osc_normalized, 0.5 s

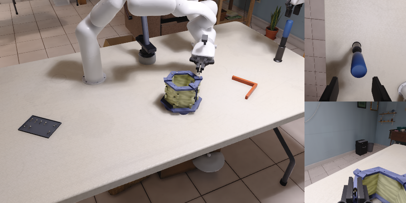R 435 64 940, 76 -64 -14, -65 -76 -2, 6. L 305 697 1045, 0 0 -100, 10 -99 0, 56. Camera 1307 -566 1572, -72 33 -62, 42 91 0

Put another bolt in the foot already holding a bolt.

[0.000, -0.001, -0.050, -0.013, 0.006, 0.000, 1.00, 0.000, 0.000, 0.000, 0.000, 0.000, 0.000, -0.25]
